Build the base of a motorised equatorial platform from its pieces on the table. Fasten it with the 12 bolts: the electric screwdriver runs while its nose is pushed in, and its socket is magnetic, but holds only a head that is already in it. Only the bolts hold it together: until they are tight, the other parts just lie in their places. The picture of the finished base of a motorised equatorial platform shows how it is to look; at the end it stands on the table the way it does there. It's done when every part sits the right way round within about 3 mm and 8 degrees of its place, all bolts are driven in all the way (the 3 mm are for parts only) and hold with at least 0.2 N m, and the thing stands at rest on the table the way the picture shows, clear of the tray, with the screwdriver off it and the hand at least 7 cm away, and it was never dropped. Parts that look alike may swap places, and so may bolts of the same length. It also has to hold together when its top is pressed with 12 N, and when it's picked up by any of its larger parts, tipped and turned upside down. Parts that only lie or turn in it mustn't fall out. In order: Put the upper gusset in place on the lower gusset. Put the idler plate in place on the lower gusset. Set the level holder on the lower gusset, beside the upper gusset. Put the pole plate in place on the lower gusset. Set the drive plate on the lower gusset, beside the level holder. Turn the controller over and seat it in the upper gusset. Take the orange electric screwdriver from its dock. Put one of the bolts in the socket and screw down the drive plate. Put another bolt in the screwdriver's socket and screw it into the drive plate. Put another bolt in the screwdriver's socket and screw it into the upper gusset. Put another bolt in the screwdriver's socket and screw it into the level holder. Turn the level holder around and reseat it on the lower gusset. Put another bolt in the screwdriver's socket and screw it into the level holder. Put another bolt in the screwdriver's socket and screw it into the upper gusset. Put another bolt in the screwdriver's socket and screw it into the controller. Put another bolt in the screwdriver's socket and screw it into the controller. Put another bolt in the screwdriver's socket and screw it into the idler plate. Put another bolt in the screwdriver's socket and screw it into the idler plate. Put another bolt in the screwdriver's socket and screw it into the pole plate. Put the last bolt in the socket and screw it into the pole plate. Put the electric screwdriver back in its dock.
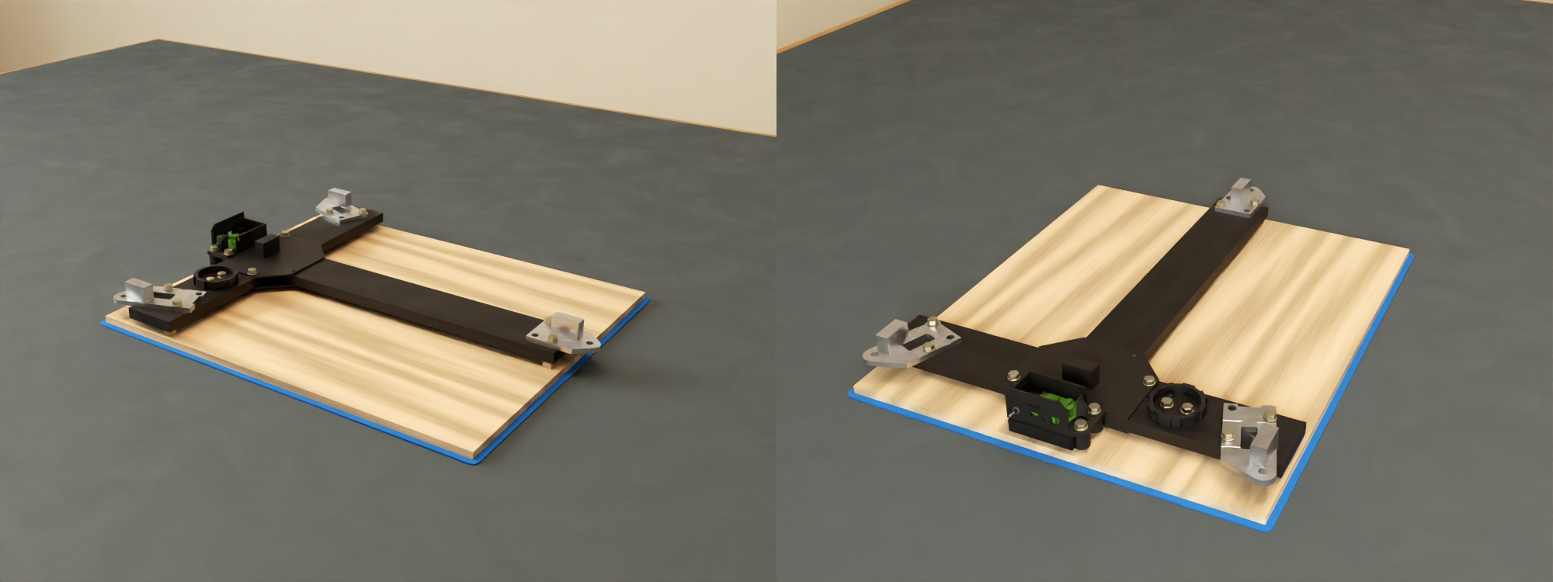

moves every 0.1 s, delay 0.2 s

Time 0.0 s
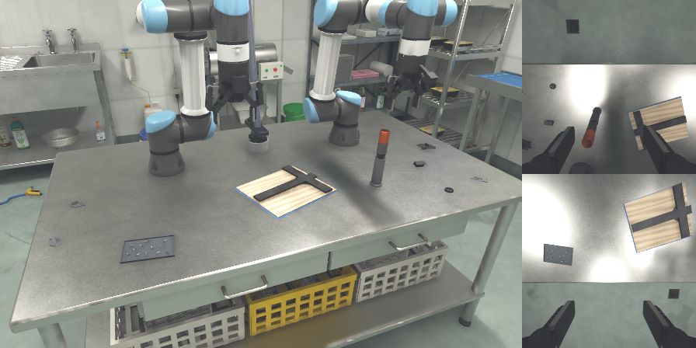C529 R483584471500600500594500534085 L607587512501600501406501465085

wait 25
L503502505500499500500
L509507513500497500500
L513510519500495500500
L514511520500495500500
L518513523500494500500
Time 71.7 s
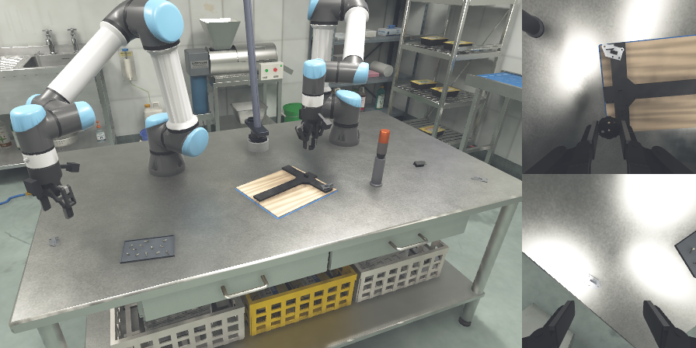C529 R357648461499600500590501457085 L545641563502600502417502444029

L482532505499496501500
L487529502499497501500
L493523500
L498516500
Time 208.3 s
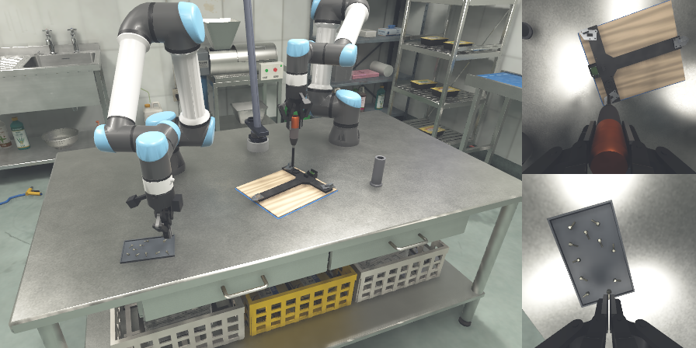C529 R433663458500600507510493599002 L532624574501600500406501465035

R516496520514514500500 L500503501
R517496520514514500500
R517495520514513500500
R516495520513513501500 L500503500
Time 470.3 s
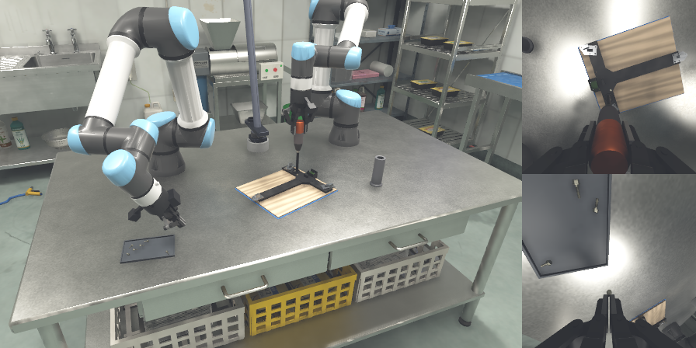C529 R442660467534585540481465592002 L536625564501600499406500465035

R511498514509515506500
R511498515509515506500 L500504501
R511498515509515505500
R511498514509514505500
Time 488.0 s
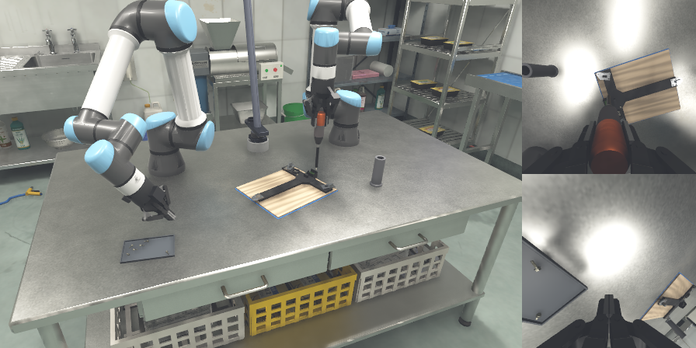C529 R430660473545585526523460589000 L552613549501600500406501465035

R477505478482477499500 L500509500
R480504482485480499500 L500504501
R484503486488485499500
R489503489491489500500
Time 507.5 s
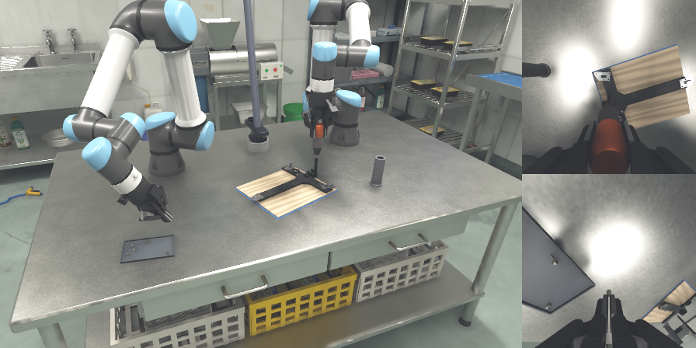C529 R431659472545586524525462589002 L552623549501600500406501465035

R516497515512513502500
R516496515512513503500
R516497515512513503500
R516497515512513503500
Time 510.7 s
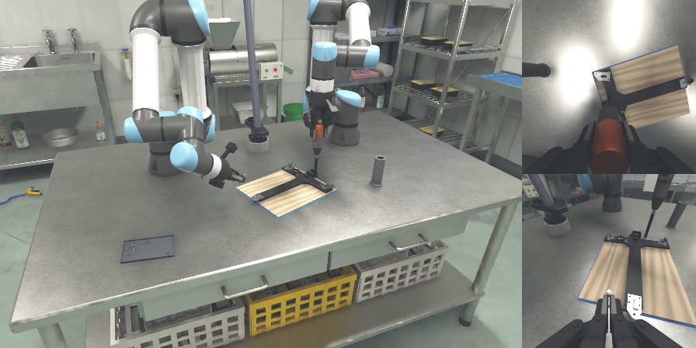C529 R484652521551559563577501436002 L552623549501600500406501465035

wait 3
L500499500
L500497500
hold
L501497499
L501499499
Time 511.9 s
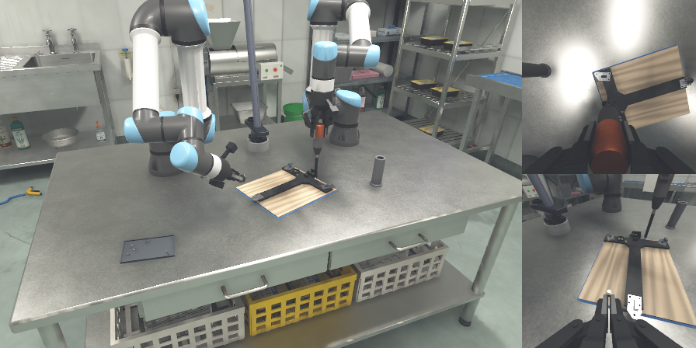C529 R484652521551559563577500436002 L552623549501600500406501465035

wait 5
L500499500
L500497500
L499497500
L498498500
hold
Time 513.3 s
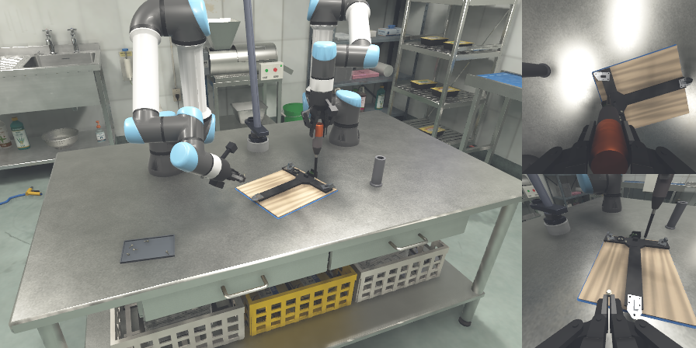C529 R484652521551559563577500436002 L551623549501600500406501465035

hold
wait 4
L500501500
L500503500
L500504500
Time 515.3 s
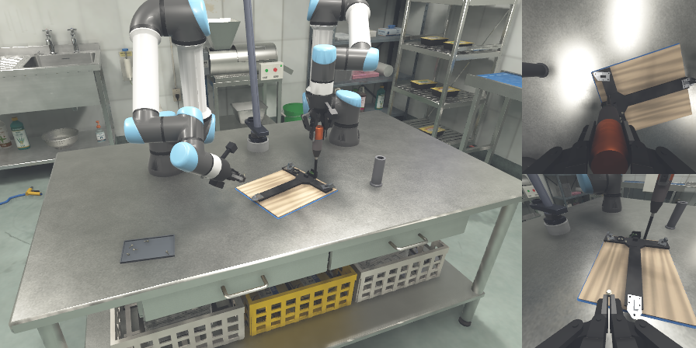C529 R484652521551559563577500436002 L551625549501600500406501465035

hold
hold
L500503500
hold
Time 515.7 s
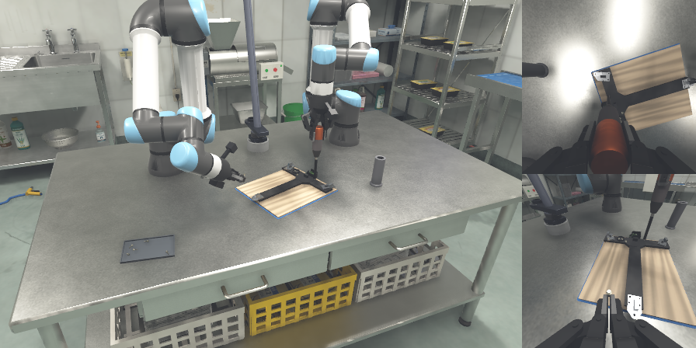C529 R484652521551559563577500436002 L551625549501600500406501465035

hold
hold
L500503500
L500504500
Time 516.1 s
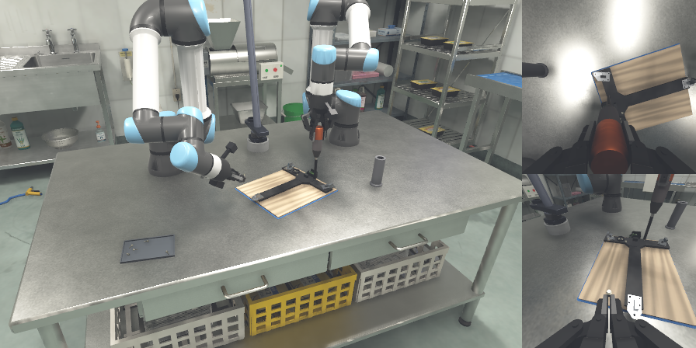C529 R484652521551559563577500436002 L551625549501600499406501465035

hold
hold
hold
hold
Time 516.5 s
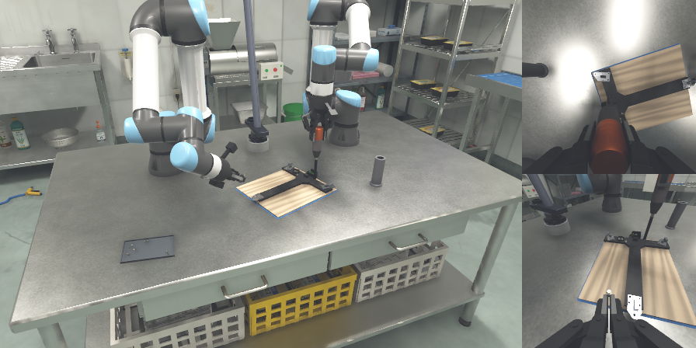C529 R484652521551559563577500436002 L551626549501600500406501465035

L500504501
hold
hold
hold
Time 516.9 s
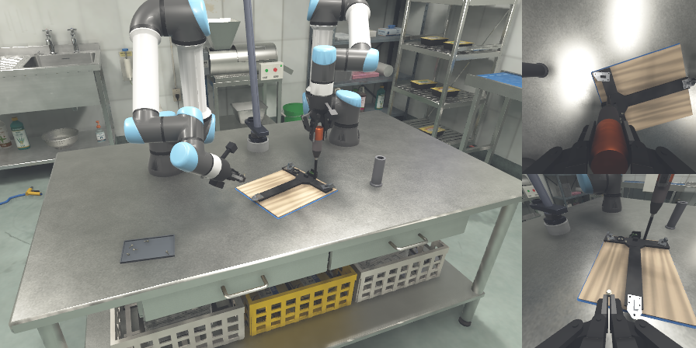C529 R484652521551559563577500436002 L551626549501600499406501465035

hold
hold
L500504500
hold
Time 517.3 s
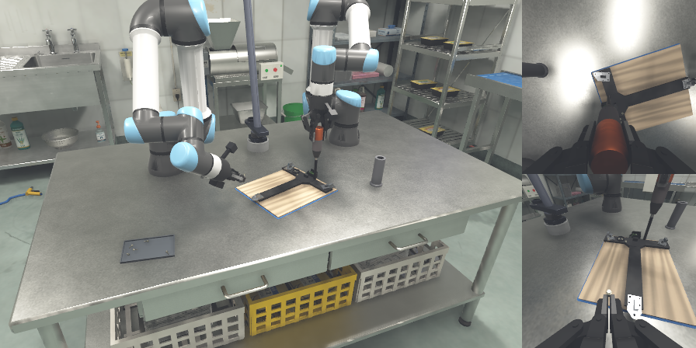C529 R484652521551559563577500436002 L551626549501600499406501465035

hold
hold
hold
hold
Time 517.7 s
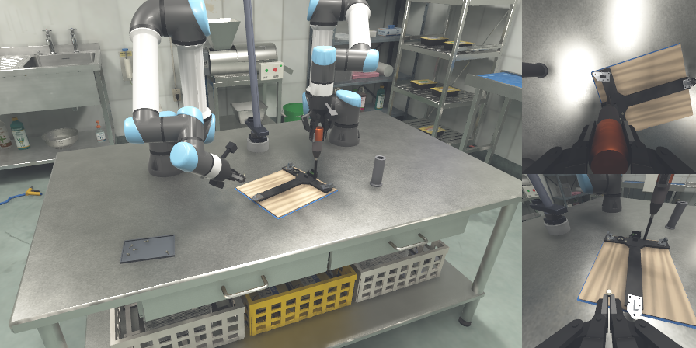C529 R484652521551559563577500436002 L551626549501600500406501465035

hold
hold
hold
hold
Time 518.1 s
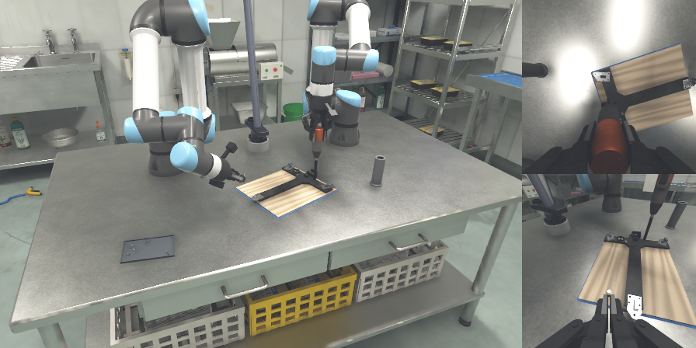C529 R484652521551559563577500436002 L551626549501600499406501465035

hold
hold
hold
hold
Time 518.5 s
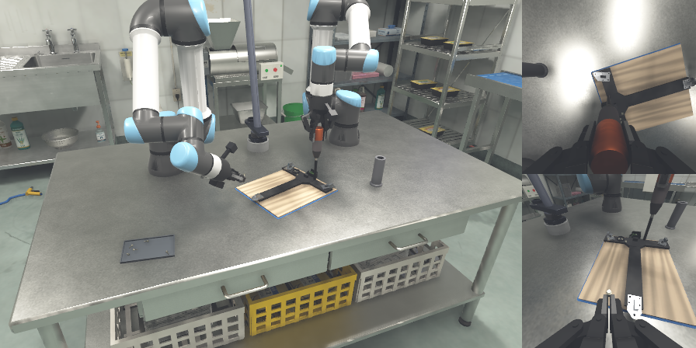C529 R484652521551559563577500436002 L551626549501600499407501464035

hold
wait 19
L500502500
L500498500
L500492500
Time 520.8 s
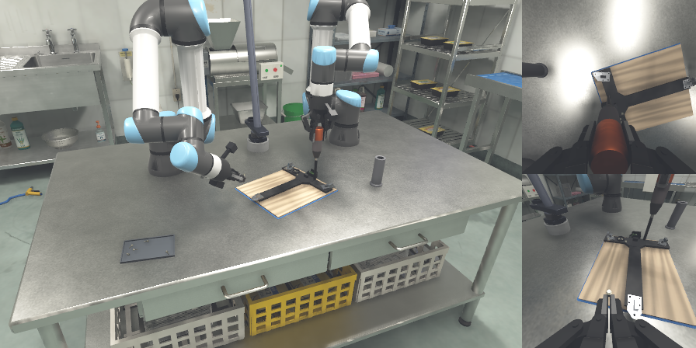C529 R484652521551559563577500436002 L551626549501600500406501465035

L500483500
L498473499500501500500
L485473494500504500500
L470478489500508500500
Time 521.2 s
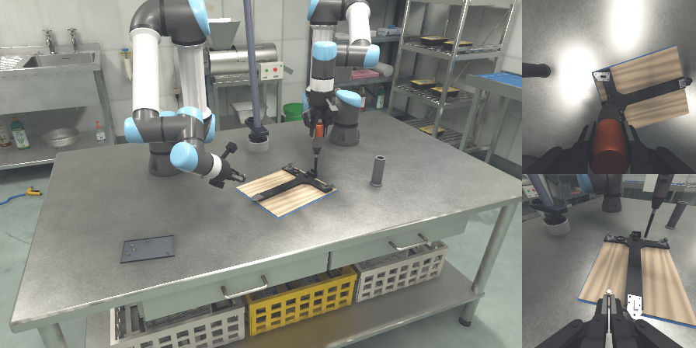C529 R484652521551559563577500436002 L551621549501600499406500465035

L462484486501511500500
L459486485500511500500
L457487483500512501500
L457487483500512501500
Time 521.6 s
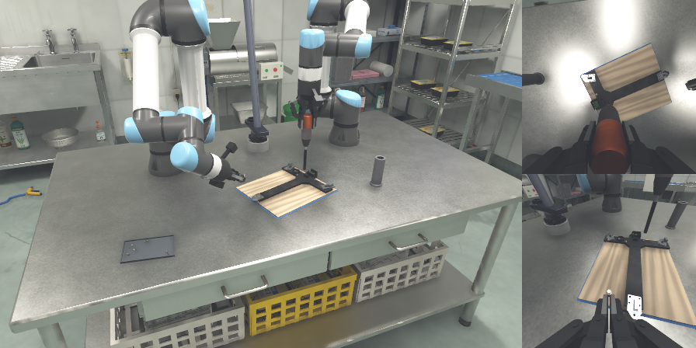C529 R484652521551559563577500436002 L540613545501600499403501475035

L457488483500512501500
L457488484499512501500
L456487485499512501500
L456486484500512501500
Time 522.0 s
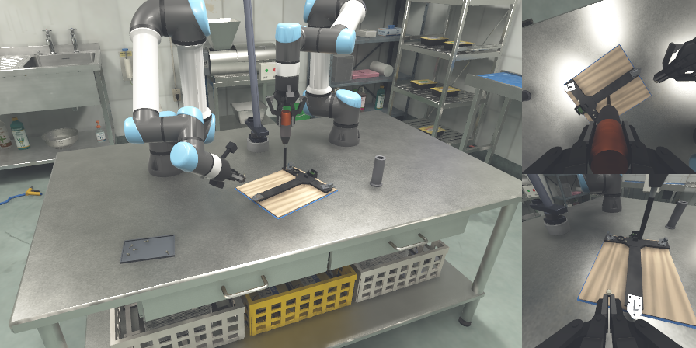C529 R484652521551559563577501436002 L519607537501600499400501495035

L458487483500512501500
L459489482500511501500
L461490484499510500500
L465491486499509500500
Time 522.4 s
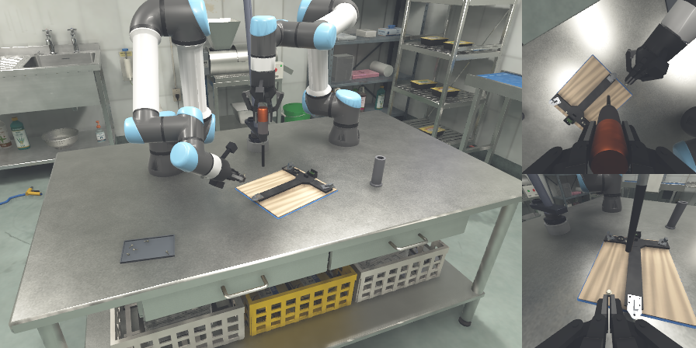C529 R484652521551559563577501436002 L500601529500600499401500514035

L474495489500507501500
L487501493500504501500
L495502496
hold
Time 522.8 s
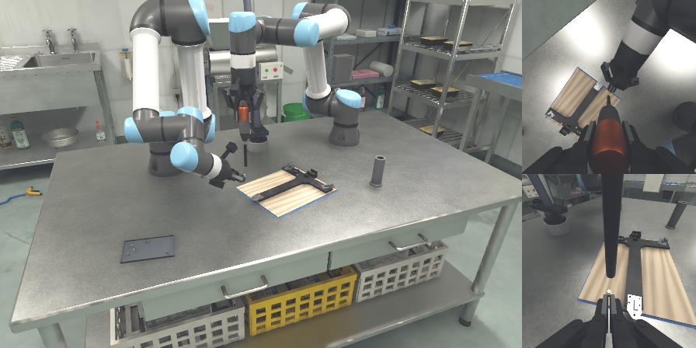C529 R484652521551559563577501436002 L486599524500600499403500526035

L500499500
hold
hold
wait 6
L500500500
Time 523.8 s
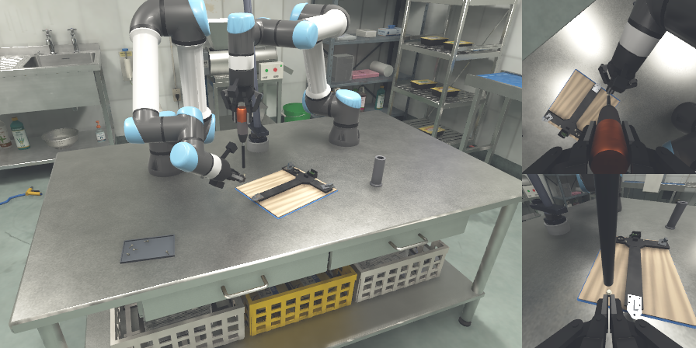C529 R484652521551559563577500436002 L486599523500600499403500526035

L500505500
L501510500
L501512500
L500511500
R500499500 L500507500
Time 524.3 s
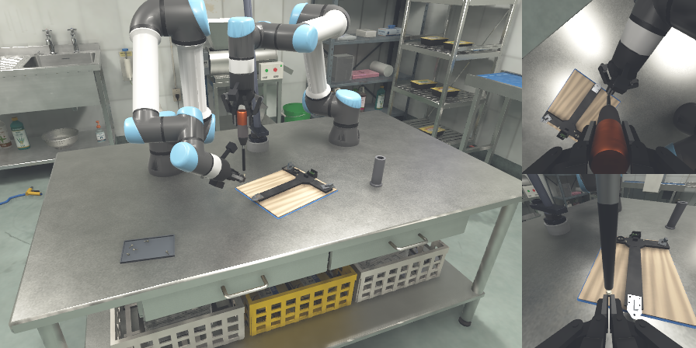C529 R484652521551559563577500436002 L486603523500600499403500526035

L500504500
hold
hold
hold
hold
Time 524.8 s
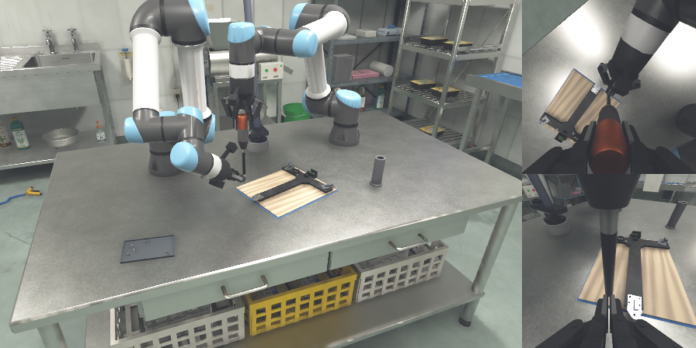C529 R484652521551559563577500436002 L486606523500600499403500526035

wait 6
L500500500500494500500
L500500500500477500500
L500500500500462500500
L499500500500456500500
L499500500499458500500
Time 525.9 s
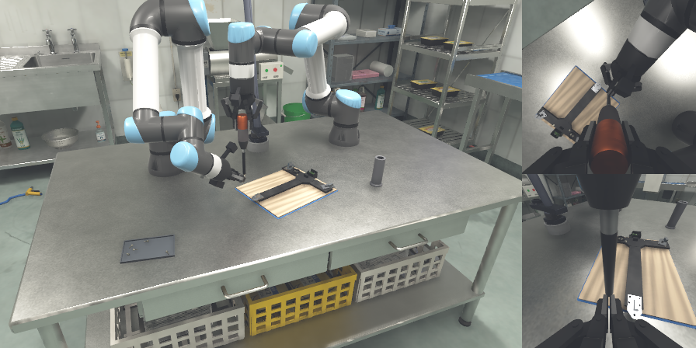C529 R484652521551559563577500436002 L486606523500600499401500510035

L500500500499474500500
L500500499500493501500
L500500499500509501500
L500500500499517500500
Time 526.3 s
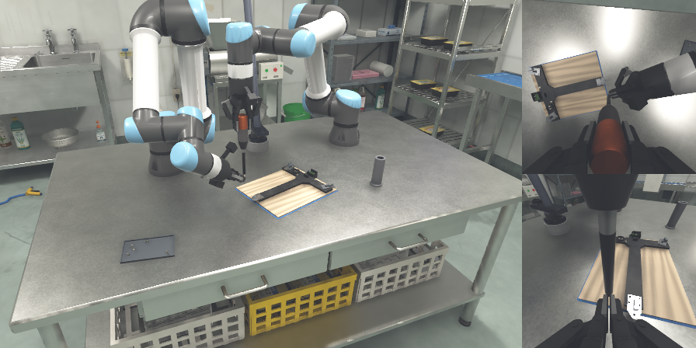C529 R484652521551559563577500436002 L486606524502600498410501456035

L500500500499506500500
L500501499500493500500
L500501499500494500500
L500500500499501500500
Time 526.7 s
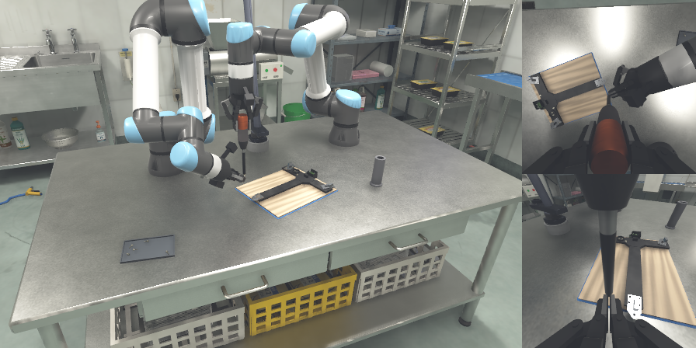C529 R484652521551559563577500436002 L486606523501600499406501467035

L500500500499503500500
hold
hold
hold
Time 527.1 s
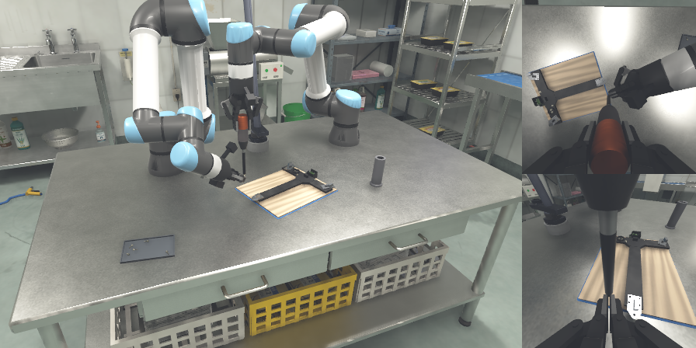C529 R484652521551559562577500436002 L486606523501600499407501464035

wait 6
L500500500499493500500
L500500500499475500500
L500500500499461500500
L500500500499455500500
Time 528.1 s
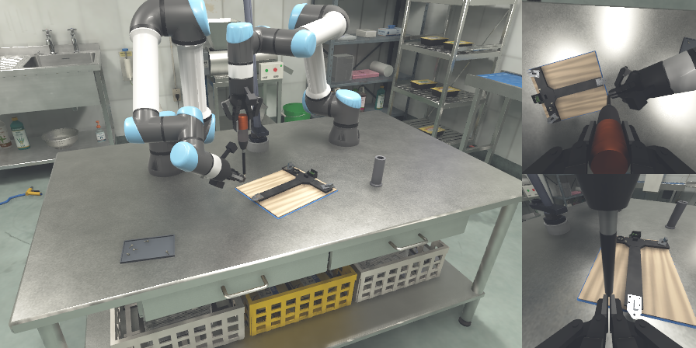C529 R484652521551559562577500436002 L486606523501600499410501455035

L500500500499459500500
L499500500500476500500
L499500500500495500500
L500499500499511500500
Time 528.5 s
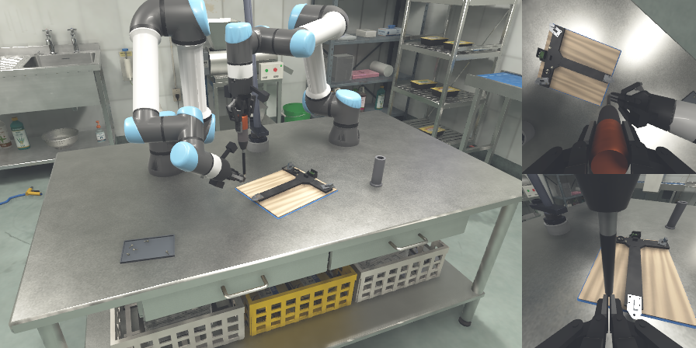C529 R484652521551559563577500436002 L486606524502600499452501412035

L500499500500517501500
L500499500500504501500
L500499500500492500500
L500499500500495500500
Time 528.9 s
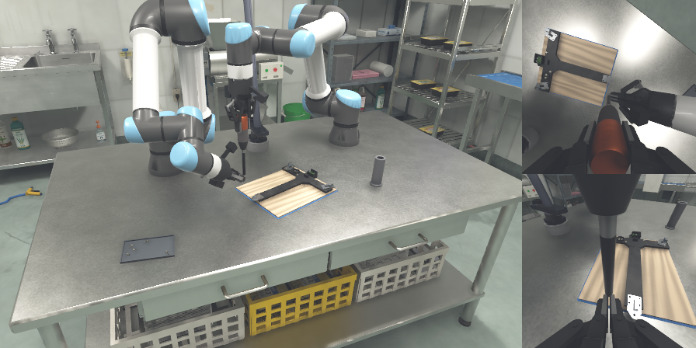C529 R484652521551559563577500436002 L486606523502600499442501419035

L500500500500502500500
hold
hold
hold
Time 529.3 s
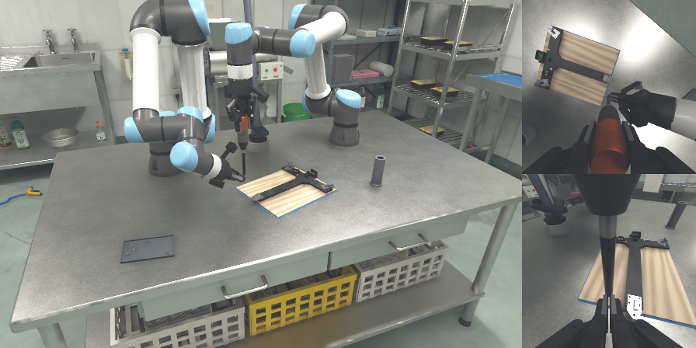C529 R484652521551559563577500436002 L486606524502600499445501416035

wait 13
R500501500500500500509
hold
R500500500
hold
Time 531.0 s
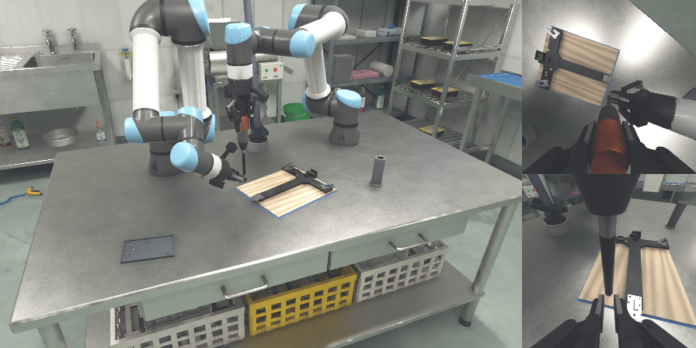C529 R484652521551559563577500436015 L486606524502600499445501416035

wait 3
R497497496 L501495500
R493493491 L503490501500501500500
R487491485496497498500 L511490507500504500500
R480492481491492495500 L522495514500507500500
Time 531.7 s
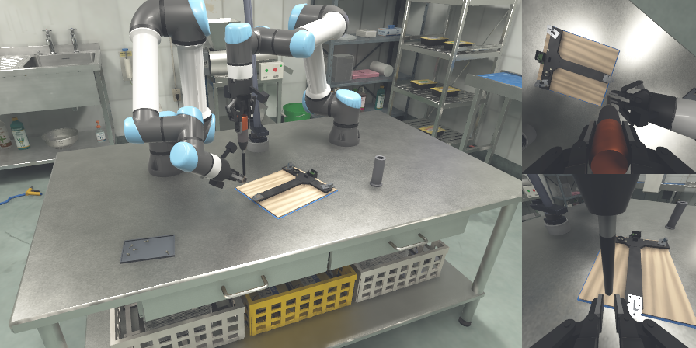C529 R483652521551559563577500436015 L486606524502600499445501416035

R477496478486486492500 L532498520500509500500
R476502478482482490500 L538498524500511500500
R476506478479480490500 L540498525500512500500
R477506477478480490500 L540498525500512500500
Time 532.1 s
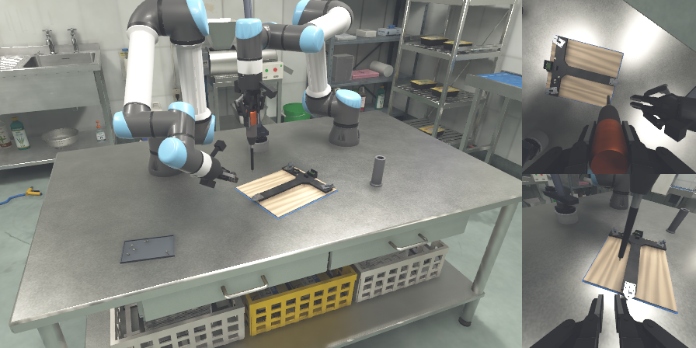C529 R475649513549563560583487446015 L495604529502600499438500422035

R477506476479479490500 L539499526501512499500
R477508476480478491496 L538499526501512499500
R475508476480477492500 L538497525500512499500
R474507477480477493500 L537495524500512500500
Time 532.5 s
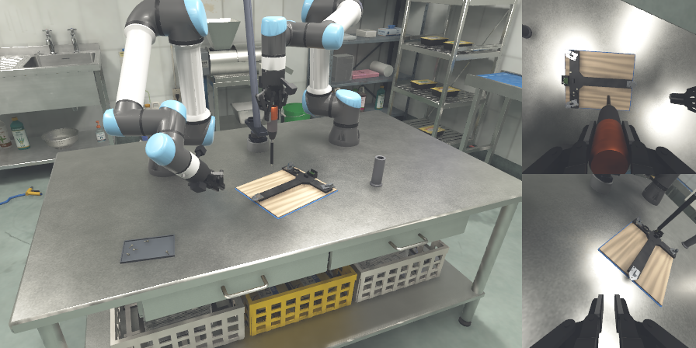C529 R464651502543573553590461481015 L512603540501600499424500435035

R473507477480476493500 L537496523500511499500
R473507476480475494500 L538498523501511499500
R474506476481475496500 L537500522501511499500
R476507476482475497500 L535501521500511499500
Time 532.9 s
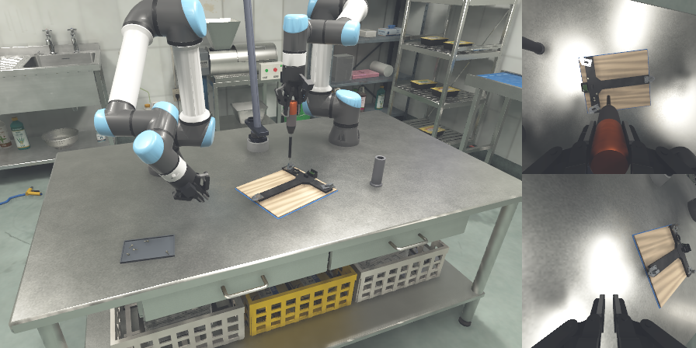C529 R453655492536583543583451526011 L529602551500600498414499450035

R476507475483474497500 L525507516500508499500
R475506475484473498500 L513514509500504499500
R473506474484473500500 L505519504
R472506475484473501500 L501519501
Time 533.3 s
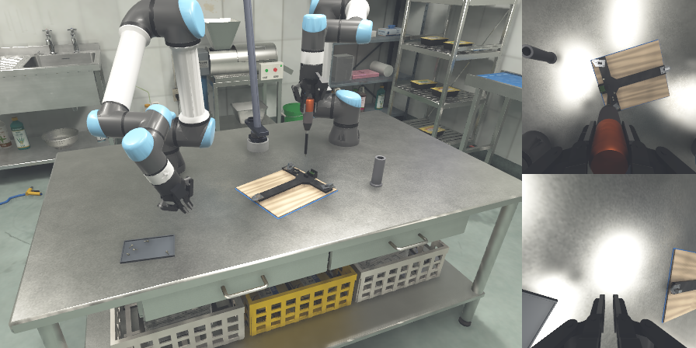C529 R441658481527591532561458567011 L544604560500600498407499464035

R473507475485472502500 L500520500
R473507474486472503500 L500519500
R472507473487472504500 L500517500
R472507474488471505500 L500515501
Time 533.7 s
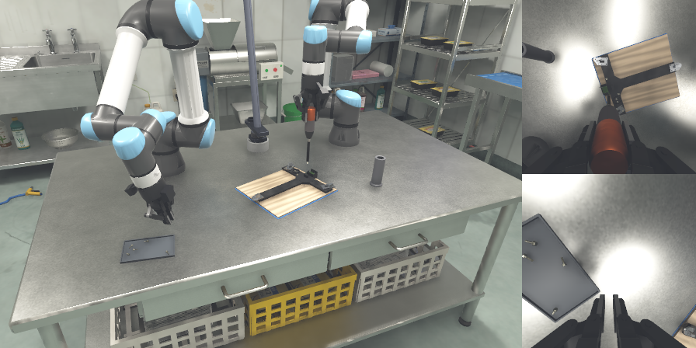C529 R429660469516597520527476593011 L545613561501600499406501465035

R475506476489473505500 L500510501
R479506479491477505500
R485505483493483504500
R490503489495488503500
